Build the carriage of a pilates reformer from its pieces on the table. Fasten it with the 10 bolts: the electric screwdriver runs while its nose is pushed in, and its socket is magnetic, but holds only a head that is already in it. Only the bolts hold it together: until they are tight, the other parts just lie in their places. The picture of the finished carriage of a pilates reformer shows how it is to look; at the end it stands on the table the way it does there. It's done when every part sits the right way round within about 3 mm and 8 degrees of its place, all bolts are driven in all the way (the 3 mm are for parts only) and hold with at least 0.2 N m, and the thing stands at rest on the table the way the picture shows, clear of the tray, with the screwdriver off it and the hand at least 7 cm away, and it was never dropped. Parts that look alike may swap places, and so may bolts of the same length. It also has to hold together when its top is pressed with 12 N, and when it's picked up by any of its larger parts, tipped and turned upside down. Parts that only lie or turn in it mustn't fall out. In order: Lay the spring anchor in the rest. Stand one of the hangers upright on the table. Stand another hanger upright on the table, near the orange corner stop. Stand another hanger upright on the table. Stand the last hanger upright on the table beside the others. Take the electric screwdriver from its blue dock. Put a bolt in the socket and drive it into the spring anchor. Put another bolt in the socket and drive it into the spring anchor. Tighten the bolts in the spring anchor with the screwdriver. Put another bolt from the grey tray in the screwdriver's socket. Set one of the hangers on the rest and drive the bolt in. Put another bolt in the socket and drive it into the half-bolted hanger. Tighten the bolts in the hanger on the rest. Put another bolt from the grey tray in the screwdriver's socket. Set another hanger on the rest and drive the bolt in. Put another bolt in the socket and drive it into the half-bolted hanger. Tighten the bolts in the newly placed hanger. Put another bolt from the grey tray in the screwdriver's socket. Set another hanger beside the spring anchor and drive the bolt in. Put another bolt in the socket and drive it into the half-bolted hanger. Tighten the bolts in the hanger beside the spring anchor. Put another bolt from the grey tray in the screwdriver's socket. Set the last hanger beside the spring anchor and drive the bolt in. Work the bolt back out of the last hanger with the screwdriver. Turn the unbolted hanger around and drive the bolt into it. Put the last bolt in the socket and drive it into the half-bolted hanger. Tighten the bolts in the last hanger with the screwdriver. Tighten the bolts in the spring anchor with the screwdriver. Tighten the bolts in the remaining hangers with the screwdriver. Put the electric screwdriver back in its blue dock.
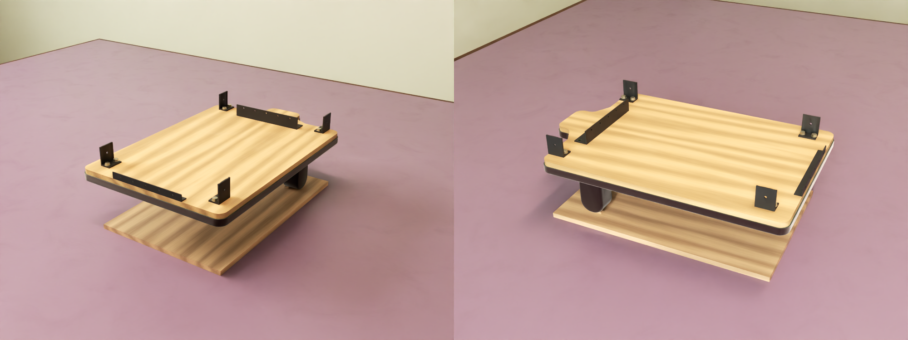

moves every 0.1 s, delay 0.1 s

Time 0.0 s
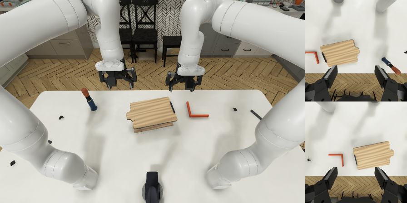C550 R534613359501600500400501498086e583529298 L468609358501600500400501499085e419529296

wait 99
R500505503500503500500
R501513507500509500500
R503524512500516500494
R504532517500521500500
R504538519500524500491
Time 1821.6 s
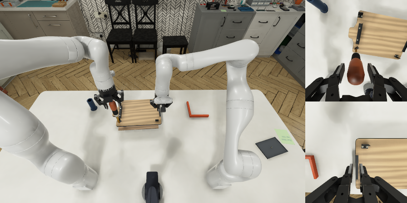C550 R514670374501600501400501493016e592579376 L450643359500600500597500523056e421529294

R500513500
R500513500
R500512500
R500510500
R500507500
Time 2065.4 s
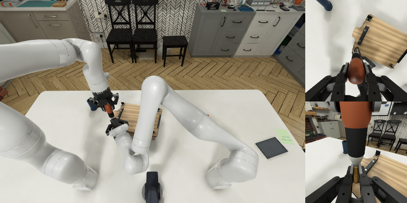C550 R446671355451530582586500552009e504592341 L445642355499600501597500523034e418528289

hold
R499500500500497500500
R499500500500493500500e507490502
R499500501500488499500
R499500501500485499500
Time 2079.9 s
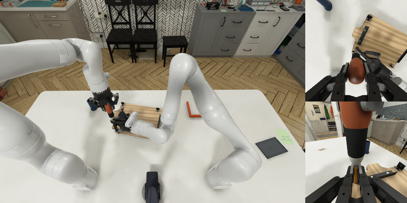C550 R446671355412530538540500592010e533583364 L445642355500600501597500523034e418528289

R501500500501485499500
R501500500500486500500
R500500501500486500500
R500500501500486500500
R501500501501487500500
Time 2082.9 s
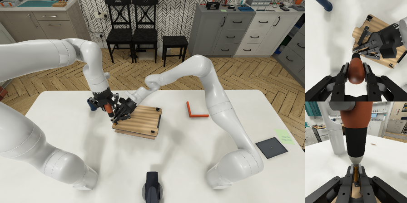C550 R446671357432530434430500572010e556596381 L445642355499600501597500523034e418528289

hold
hold
R499499501500500501500
hold
hold
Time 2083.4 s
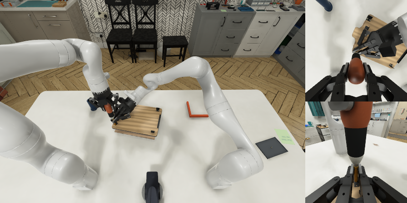C550 R446671357434531431428500569010e553598381 L445642355499600501597500523034e418528289

hold
hold
hold
R499499500500500500517
Re503502502
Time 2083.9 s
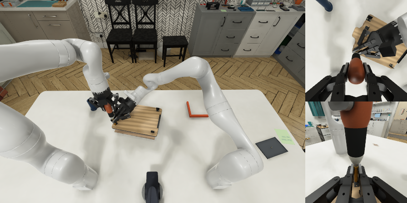C550 R446671356434530431428500569010e553598381 L445642355499600501597500523034e418528289

hold
hold
hold
hold
hold
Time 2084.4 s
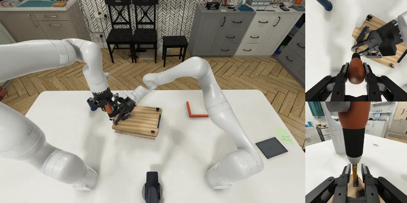C550 R446671357434530432428500569027e554599381 L445642355499600501597500523034e418528289

hold
hold
hold
hold
hold
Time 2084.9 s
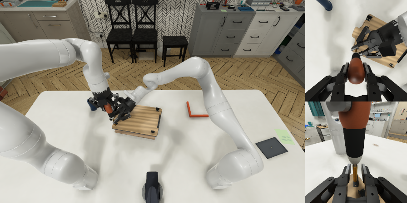C550 R446671357434530432428500569027e554599381 L445642355499600501597500523034e418528289

hold
hold
hold
hold
hold
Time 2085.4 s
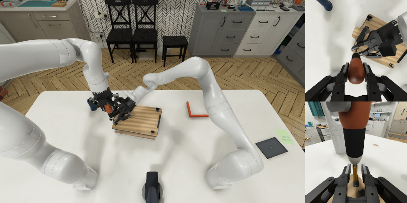C550 R446671357434530431428500569027e554599381 L445642355499600501597500523034e418528289

hold
R500500500500502500500
R500500501500505501500
R501500501500509501500
R501500500500514500500
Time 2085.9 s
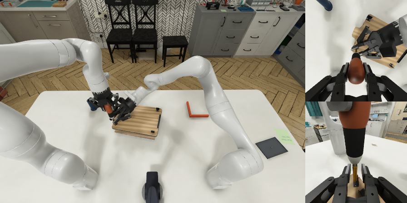C550 R446671357430530435432499573027e555598381 L445642355499600501597500523034e418528289

R500499500500517500500
R500499501500518500500
R501500501500517500500
R501499500500516500500
R501501500500515499500
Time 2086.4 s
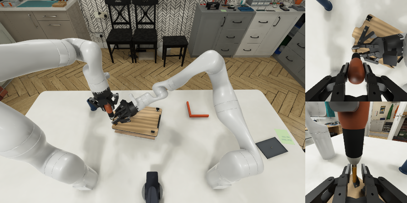C550 R446671357414529458456499590027e569593382 L445642355499600501597500523034e418528289

R501501499500511499500e526515508
R501500499500508500500
R501500500500507500500
R500499500500505500500
R500500500500505500500
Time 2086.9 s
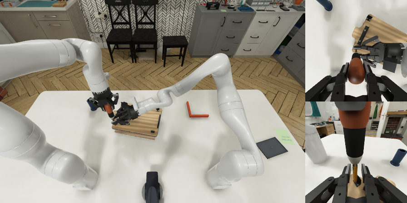C550 R446671356409530472471500596027e581600386 L445642355499600501597500523034e418528289

R501500500500504500500
R501500499500503500500
R500499501500504500500
R500500500500504500500
R499499498500503500500e491487496
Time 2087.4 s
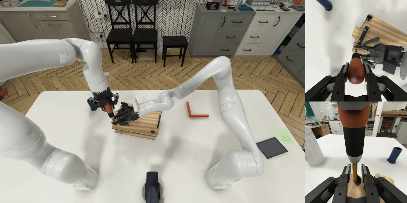C550 R447671356407530479478500598027e585606388 L445642355499600501597500523034e418528289

R500500500500505500500
R501500499500507500500
R499499499500508500500
R500501502500509500500
R499501500501510500500
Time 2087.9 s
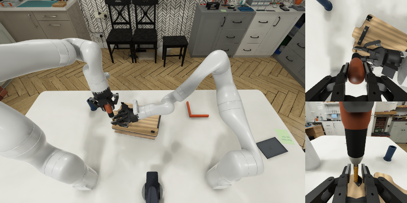C550 R447671356405530490489500599027e577595384 L445642355499600501597500523034e418528289

R500500500501512500500
R499500499500513500500
R500501500500514500500
R499500499500514500500
R499500499500515500500
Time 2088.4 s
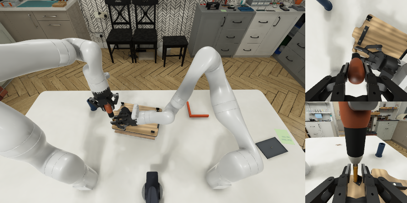C550 R447671356405530511511500599027e561586377 L445642355499600501597500523034e419528289

R499500499500516500500
R499500499500517500500
R499500499500517500500
R498500498500517500500e451503475
R498500498500518500500e450501470
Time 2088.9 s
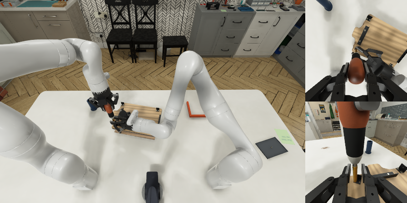C550 R447671356411531534536500593027e541585369 L445642355499600501597500523034e418528289

R498499498501518500500
R499499499501519501500
R499500498500519501500
R499500498499518500500
R498500498500518500500
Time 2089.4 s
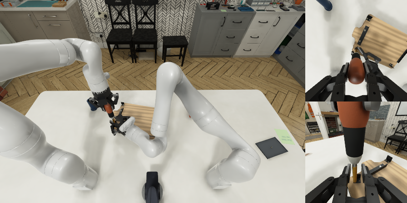C550 R447671356427530561564499577027e519588355 L445642355500600501597500523034e418528289

R498500498500519501500
R498500497500518501500
R498500498500514500500
R498500498499509500500e487502485
R499500499499505501500
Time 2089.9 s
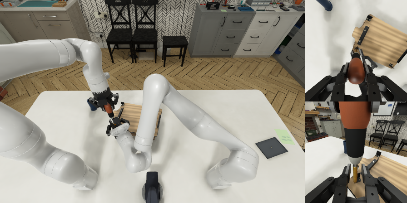C550 R447671355449530581584498554027e506592344 L445642355499600501597500523034e418528289

hold
hold
R499501500
hold
hold
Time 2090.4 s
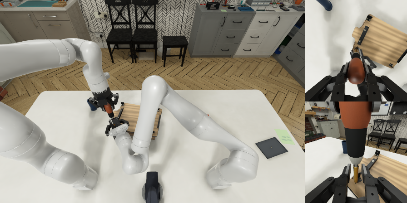C550 R446671355451530582586500551027e504592341 L445642355499600501597500523034e418528289

hold
hold
hold
hold
hold
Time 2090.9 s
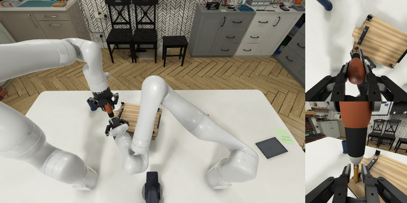C550 R446671355451530582586500551027e504592341 L445642355499600501597500523034e418528289

hold
hold
hold
hold
hold
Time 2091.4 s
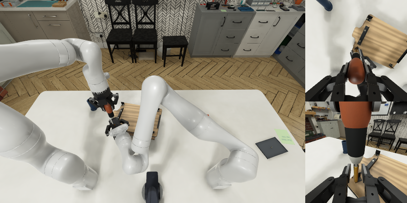C550 R446671355451530582586500551027e504592341 L445642355499600501597500523034e418528289

hold
hold
hold
hold
hold
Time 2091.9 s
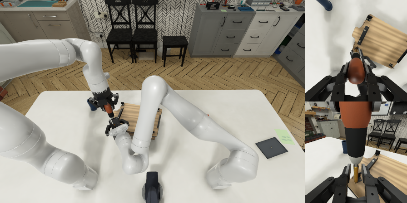C550 R446671355451530582586500551027e504592341 L445642355499600501597500523034e418528289

hold
hold
hold
hold
hold
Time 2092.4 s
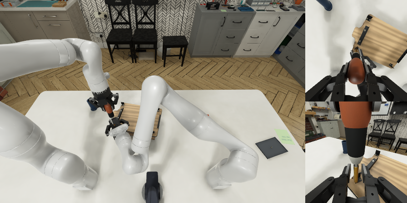C550 R446671355451530582586500551027e504592341 L445642355500600501597500523034e418528289

hold
hold
hold
hold
hold
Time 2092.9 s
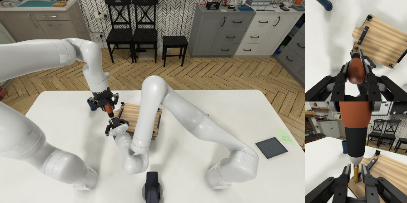C550 R446671355451530582586500551027e504592341 L445642355499600501597500523034e418528289

hold
hold
hold
hold
hold
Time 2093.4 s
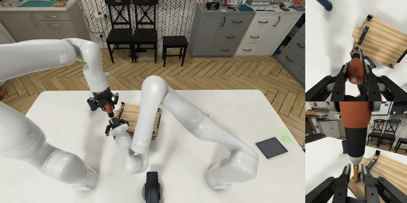C550 R446671355451530582586500551027e504592341 L445642355500600501597500523034e418528289

hold
hold
hold
hold
hold
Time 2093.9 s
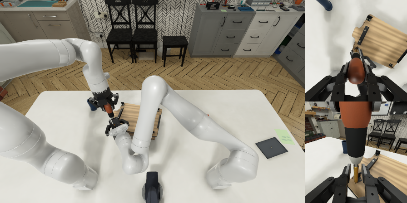C550 R446671355451530582586500551027e504592341 L445642355499600501597500523034e418528289

hold
hold
hold
hold
hold
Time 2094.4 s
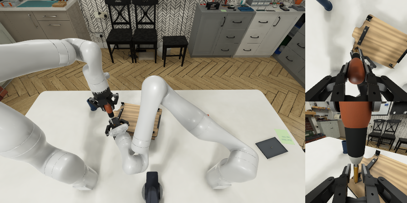C550 R446671355451530582586500551027e504592341 L445642355499600501597500523034e418528289

hold
hold
hold
hold
hold
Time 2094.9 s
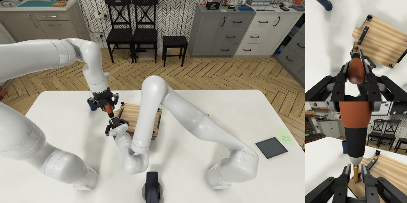C550 R446671355451530582586500551027e504592341 L445642355500600501597500523034e418528289

hold
hold
hold
hold
hold
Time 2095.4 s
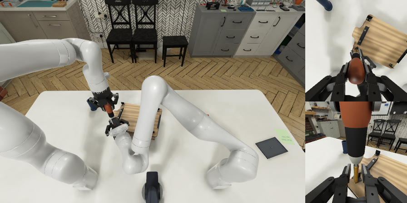C550 R446671355451530582586500551027e504592341 L445642355500600501597500523034e418528289

hold
hold
hold
hold
hold
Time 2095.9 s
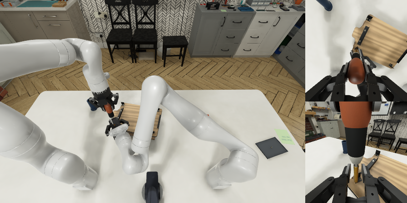C550 R446671355451530582586500551027e504592341 L445642355499600501597500523034e418528289

hold
hold
hold
hold
hold
